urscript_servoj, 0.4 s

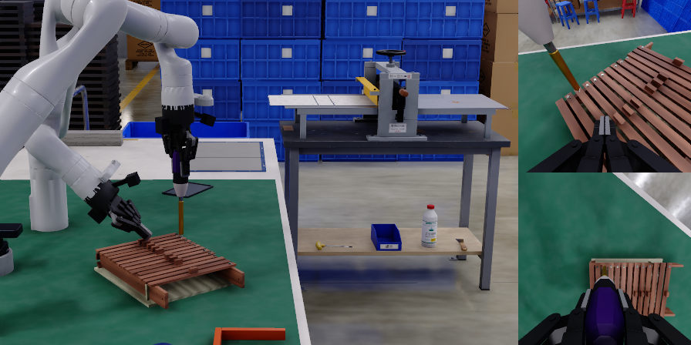R joints 30 41 -37 68 25 77 -30, 435 84 231, 2 1 -100, 57 -82 0, 34. L joints 61 41 -22 134 -84 -58 18, 346 34 86, 72 -1 -70, -9 -99 -8, 0. Camera 585 -1731 669, 2 97 -24, 100 -2 0
servoj([0.5206, 0.7220, -0.6433, 1.1887, 0.4330, 1.3417, -0.5187]) # right
rq_move(155) # right
servoj([1.0731, 0.7233, -0.3760, 2.3329, -1.4615, -1.0200, 0.3199]) # left
rq_move(255) # left

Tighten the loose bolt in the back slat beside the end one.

servoj([0.5198, 0.7236, -0.6422, 1.1960, 0.4333, 1.3334, -0.5204]) # right
rq_move(184) # right
servoj([1.0692, 0.7322, -0.3752, 2.3314, -1.4587, -1.0130, 0.3214]) # left
rq_move(254) # left
